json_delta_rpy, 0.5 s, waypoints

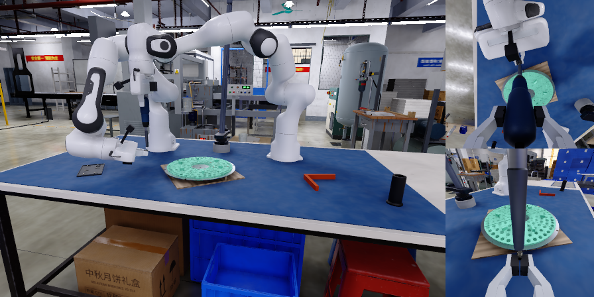R 493 -209 104, -46 87 -17, 88 47 0, 2. L 487 -203 306, 0 1 -100, -97 -25 -1, 36. Camera 1406 326 380, -95 -21 -24, -22 97 1

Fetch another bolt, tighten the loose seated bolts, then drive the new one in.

{"right": {"position": {"x": 0.0, "y": 0.0, "z": 0.1}, "grip": 0.00}, "left": {"position": {"x": 0.1, "y": 1.0, "z": -9.6}, "rotation": {"roll": 0.0, "pitch": 0.1, "yaw": -0.1}, "grip": 0.33}}
